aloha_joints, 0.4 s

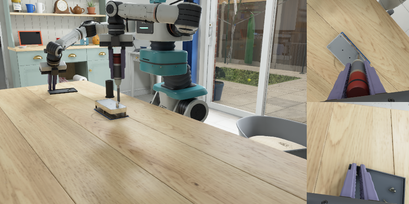R joints 86 25 -108 66 -109 89 -51, 581 -304 779, 6 -48 -87, -99 -13 0, 9. L joints 98 61 -88 120 -83 95 -58, 384 258 919, 0 0 -100, -89 45 0, 31. Torso joints 300. Base. Camera 763 1348 1112, -43 -87 -26, -90 44 0
[1.705, 1.072, -1.544, 2.098, -1.443, 1.661, -1.011, 0.25, 1.509, 0.429, -1.880, 1.159, -1.903, 1.551, -0.898, 0.07, 0.300, 0.000, 0.000, 0.000]

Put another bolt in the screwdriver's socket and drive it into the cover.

[1.700, 1.074, -1.545, 2.100, -1.448, 1.657, -1.012, 0.00, 1.507, 0.429, -1.881, 1.159, -1.905, 1.548, -0.896, 0.00, 0.300, 0.000, 0.000, 0.000]
